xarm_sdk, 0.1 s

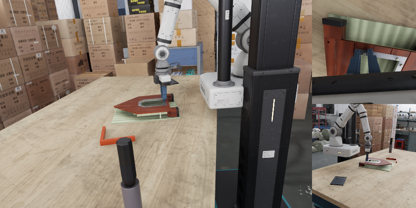R 105 405 58, 6 2 -100, -95 -30 -6, 14. Base. Camera -1004 390 427, 94 5 -34, 2 -100 -8
arm.set_servo_cartesian([104.5, 405.3, 57.6, -176.5, -0.2, -72.2])
arm.set_gripper_position(106)
base.move(0.0, 0.0, 0.0)

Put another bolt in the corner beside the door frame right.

arm.set_servo_cartesian([106.4, 406.1, 65.6, -176.5, -0.2, -71.5])
base.move(-0.1, 0.0, 0.0)
